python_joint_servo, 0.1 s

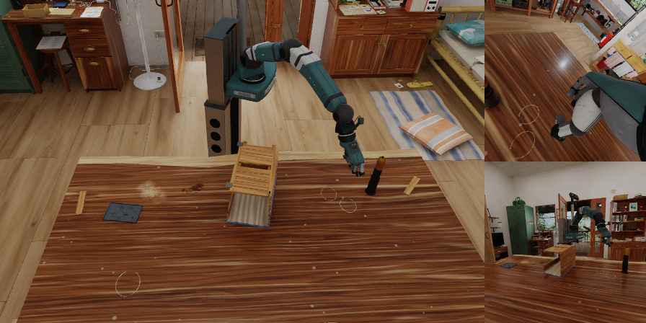R joints 40 54 58 39 12, 630 -450 240, -1 18 -98, 64 -76 -14, 28, tips 16 17 107, 16 77 107, 6 44 74. Torso joints 666. Base. Camera 573 -1598 1282, -24 68 -69, 94 34 1
arm.servo_j([0.698, 0.941, 1.018, 0.674, 0.216])
arm.gripper.move(0.028)
arm.move_thumb(0.016, 0.017, 0.107)
arm.move_index(0.016, 0.077, 0.107)
arm.move_middle(0.006, 0.044, 0.074)
torso.move(0.666)
base.move(0.000, 0.000, 0.000)

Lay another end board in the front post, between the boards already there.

arm.servo_j([0.674, 0.946, 1.010, 0.678, 0.221])
arm.move_thumb(0.016, 0.016, 0.106)
base.move(0.018, 0.000, 0.031)
